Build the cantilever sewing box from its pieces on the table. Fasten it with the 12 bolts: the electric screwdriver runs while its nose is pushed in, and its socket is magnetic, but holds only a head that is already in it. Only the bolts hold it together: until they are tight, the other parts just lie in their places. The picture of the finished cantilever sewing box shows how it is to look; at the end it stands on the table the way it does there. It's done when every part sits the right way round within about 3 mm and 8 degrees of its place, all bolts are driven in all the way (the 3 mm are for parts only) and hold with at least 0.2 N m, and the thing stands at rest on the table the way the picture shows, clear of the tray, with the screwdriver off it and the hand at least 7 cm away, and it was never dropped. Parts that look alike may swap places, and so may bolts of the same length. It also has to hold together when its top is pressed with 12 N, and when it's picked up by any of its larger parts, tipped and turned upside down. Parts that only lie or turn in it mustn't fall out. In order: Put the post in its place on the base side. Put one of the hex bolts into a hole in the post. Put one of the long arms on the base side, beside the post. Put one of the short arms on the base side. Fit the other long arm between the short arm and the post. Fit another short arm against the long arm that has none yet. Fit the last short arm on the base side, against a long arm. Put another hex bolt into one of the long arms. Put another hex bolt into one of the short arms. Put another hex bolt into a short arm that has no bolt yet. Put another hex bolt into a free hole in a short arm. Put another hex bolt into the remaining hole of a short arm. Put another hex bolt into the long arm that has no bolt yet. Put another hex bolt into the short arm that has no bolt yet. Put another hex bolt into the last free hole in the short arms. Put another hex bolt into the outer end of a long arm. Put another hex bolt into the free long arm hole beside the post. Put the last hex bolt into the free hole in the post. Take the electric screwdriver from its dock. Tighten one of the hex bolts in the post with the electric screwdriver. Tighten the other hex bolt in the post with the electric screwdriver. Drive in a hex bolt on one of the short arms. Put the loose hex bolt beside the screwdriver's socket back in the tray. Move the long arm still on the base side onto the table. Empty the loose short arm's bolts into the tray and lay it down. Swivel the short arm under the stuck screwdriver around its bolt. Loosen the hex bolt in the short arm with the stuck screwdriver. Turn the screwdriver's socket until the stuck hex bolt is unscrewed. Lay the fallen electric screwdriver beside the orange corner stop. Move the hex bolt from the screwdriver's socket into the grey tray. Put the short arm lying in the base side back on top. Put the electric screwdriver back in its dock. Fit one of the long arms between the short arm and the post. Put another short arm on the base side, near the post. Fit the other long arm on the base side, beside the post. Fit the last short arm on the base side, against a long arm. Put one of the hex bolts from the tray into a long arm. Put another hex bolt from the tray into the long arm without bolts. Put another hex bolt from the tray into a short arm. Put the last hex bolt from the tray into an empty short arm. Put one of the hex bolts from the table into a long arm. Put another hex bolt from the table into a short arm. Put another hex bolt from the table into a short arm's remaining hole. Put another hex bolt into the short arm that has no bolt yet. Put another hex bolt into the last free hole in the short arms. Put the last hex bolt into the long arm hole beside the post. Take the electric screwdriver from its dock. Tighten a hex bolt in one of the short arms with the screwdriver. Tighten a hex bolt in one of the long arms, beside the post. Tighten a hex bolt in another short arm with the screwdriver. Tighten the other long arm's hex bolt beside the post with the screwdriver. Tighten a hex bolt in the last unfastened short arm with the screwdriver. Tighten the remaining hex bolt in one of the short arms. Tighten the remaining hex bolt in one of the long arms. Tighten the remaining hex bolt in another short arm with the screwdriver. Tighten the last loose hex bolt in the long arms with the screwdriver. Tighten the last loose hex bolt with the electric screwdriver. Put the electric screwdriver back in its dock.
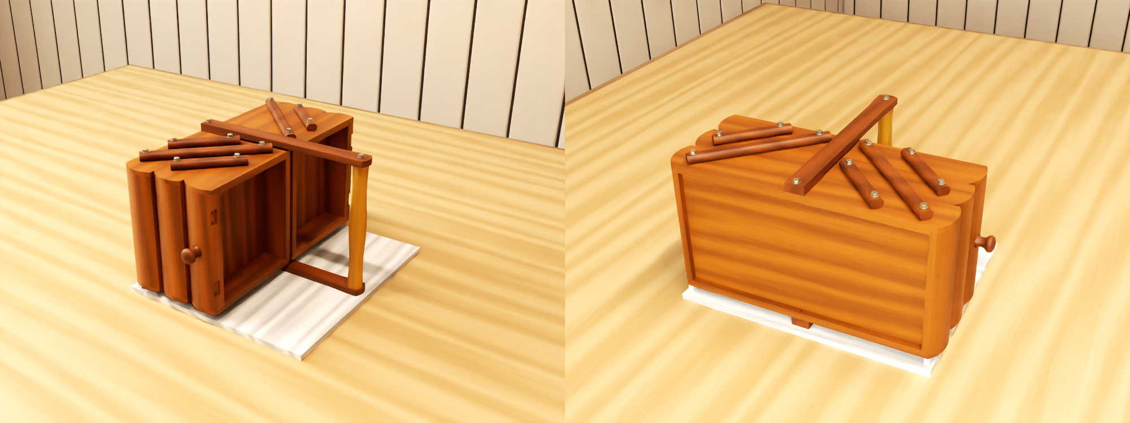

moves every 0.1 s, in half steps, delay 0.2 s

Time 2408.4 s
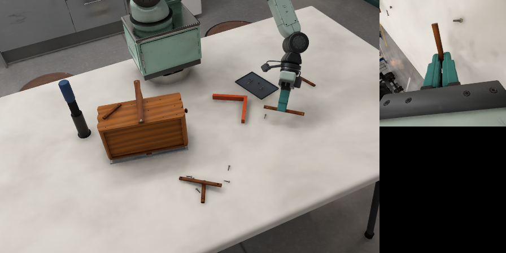C544 R563719487476580445532560573008e538612558

R527504511553526466500
R528504512552526462500
R529504511552526459500
R532502508551526458500
